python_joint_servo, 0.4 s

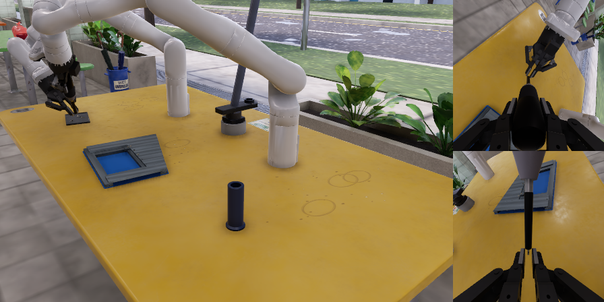R joints -30 59 -18 72 -19 85 110, 517 -338 108, -31 67 -67, 93 8 -36, 11. L joints 24 57 -19 43 -27 72 21, 558 -195 241, -23 -64 -74, -66 -45 60, 37. Camera 914 1144 536, -56 -73 -39, -79 61 0
right.servo_j([-0.529, 1.024, -0.318, 1.261, -0.329, 1.484, 1.914])
right.gripper.move(0.011)
left.servo_j([0.416, 1.003, -0.333, 0.755, -0.463, 1.263, 0.374])
left.gripper.move(0.037)

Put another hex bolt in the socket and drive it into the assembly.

right.servo_j([-0.535, 0.966, -0.245, 1.233, -0.318, 1.524, 1.752])
left.servo_j([0.385, 0.872, -0.300, 0.880, -0.407, 1.293, 0.363])
left.gripper.move(0.000)
